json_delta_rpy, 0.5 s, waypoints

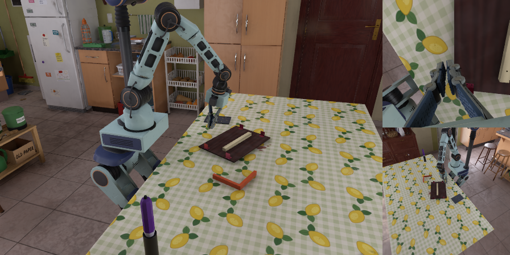R 311 214 94, -20 8 -98, 96 -18 -21, 5. Base. Camera 677 -1083 726, -31 85 -43, 94 33 -3

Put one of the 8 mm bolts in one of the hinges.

{"arm": {"position": {"x": 19.9, "y": -80.0, "z": -38.6}, "rotation": {"roll": -14.5, "pitch": -9.2, "yaw": -10.9}, "grip": 0.00}, "base": {"forward": 0.1, "left": 0.1, "turn_left": 0.0}}
